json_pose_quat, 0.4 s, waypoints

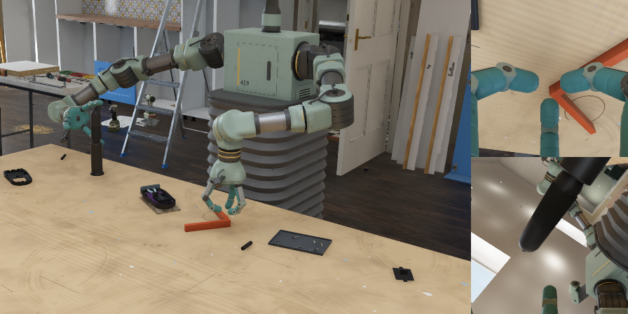R 396 -488 167, 26 97 0, -97 26 0, 142, tips 0 -82 146, 71 41 147, -71 41 147. L 536 208 68, -2 -5 -100, 76 -65 2, 22, tips 0 19 133, 17 -9 133, -17 -9 133. Base. Camera 1780 1125 689, -78 -56 -29, -59 81 3
{"right": {"position": [0.396, -0.488, 0.167], "rotation": [0.562, -0.430, 0.561, 0.429], "gripper": 0.142, "thumb": [0.000, -0.082, 0.146], "index": [0.071, 0.041, 0.147], "middle": [-0.071, 0.041, 0.147]}, "left": {"position": [0.536, 0.208, 0.068], "rotation": [0.019, 0.909, 0.415, -0.020], "gripper": 0.022, "thumb": [0.000, 0.019, 0.133], "index": [0.017, -0.009, 0.133], "middle": [-0.017, -0.009, 0.133]}, "base": [0.000, 0.000, 0.000]}

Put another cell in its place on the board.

{"right": {"position": [0.396, -0.488, 0.166], "rotation": [0.562, -0.431, 0.561, 0.429], "index": [0.071, 0.041, 0.146]}, "left": {"position": [0.552, 0.297, 0.059], "rotation": [-0.001, 0.951, 0.310, 0.001], "index": [0.016, -0.009, 0.133], "middle": [-0.017, -0.010, 0.133]}}
